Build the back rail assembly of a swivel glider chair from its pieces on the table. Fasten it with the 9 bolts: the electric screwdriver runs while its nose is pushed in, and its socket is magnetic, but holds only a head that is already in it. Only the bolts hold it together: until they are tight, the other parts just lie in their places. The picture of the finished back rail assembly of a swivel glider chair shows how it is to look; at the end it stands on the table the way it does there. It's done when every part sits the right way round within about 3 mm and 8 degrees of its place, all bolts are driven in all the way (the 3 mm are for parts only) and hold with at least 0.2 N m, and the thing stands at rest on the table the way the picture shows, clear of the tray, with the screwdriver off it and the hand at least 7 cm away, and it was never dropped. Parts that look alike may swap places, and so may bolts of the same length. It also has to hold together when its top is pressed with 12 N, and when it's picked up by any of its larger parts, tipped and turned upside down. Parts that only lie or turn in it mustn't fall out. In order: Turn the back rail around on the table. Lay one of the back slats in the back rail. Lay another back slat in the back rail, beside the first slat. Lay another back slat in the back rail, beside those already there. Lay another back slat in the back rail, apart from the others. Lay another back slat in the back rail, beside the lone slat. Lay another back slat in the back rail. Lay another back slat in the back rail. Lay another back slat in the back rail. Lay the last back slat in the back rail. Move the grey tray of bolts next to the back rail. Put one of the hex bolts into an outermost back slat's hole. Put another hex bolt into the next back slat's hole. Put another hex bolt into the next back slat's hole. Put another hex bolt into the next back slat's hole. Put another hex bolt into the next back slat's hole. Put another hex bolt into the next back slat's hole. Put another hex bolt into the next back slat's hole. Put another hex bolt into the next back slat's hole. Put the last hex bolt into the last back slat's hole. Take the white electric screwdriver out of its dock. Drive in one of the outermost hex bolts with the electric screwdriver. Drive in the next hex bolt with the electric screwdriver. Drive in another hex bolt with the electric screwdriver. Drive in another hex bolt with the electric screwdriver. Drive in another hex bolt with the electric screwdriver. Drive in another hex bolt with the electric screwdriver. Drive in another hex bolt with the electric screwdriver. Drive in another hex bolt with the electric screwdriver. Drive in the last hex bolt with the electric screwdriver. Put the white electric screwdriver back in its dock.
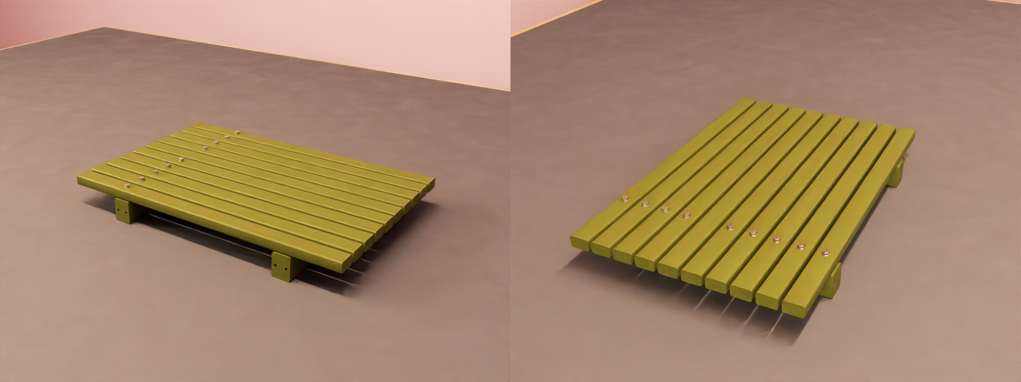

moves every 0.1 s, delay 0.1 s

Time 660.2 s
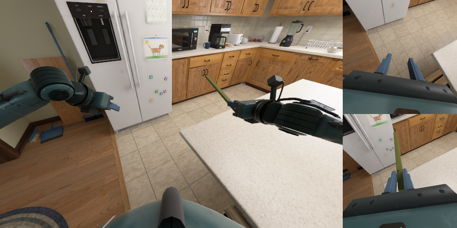C539 R563563347489542590599499513016e631543255 L439568342505577563599505485045e374549270 E500539

B456482507
B452480507
B448479508
B445478509
B442477510
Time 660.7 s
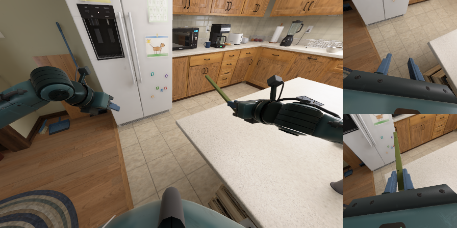C539 R563563347489542590599499513016e630543256 L439568342505577563599505485045e374549271 E500539

B439475510
B437474510
B435474511
B433473511
B432472511
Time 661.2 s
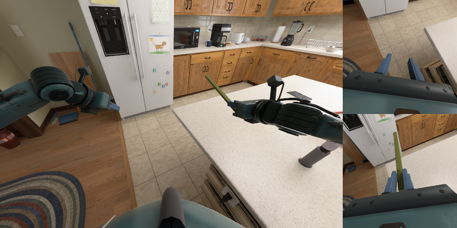C539 R563563347489542590599499513016e630543256 L439568342505577563599505485045e373549272 E500539

B431472511
B430472512
B431472512
B431472511
B431472511
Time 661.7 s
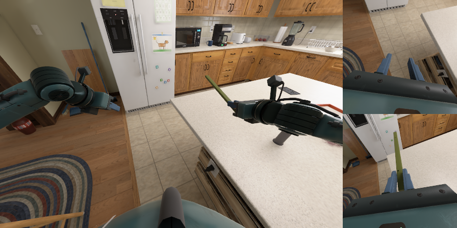C539 R563562347489542590599499513016e630543257 L439568342506577563599505485045e373549272 E500539

B433472511
B434473511
B435474511
B437475510
B440475510
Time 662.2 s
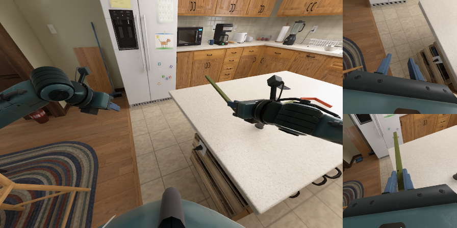C539 R563562347489542590599499513016e630543256 L439568342505577563599505485045e373549272 E500539

B443477509
B446478509
L499500500 B449480508
B453481508
B457483507
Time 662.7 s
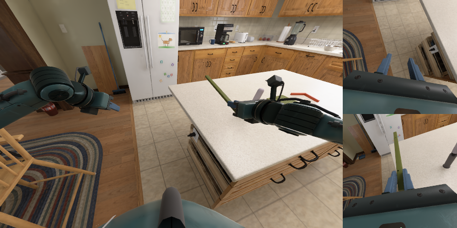C539 R563562347489542590599499513016e630543256 L439568342505577563599505485045e374549271 E500539

B461484506
B466486505
B470488505
B475490504
B480492504
